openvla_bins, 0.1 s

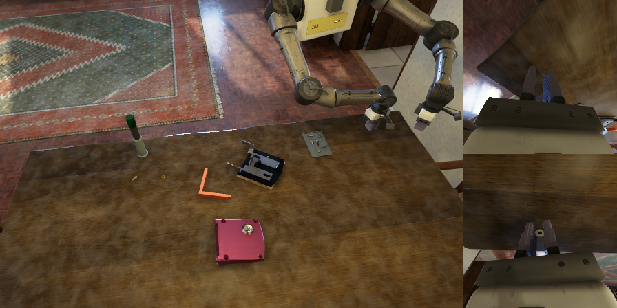R 647 -130 1441, 1 64 77, -93 29 -23, 16. L 810 -122 1334, 3 64 77, -62 62 -48, 16. Base. Camera 1095, -1 -63 -77

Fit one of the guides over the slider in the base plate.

128 128 128 128 128 128 22 128 128 128 128 128 128 44 134 127 121
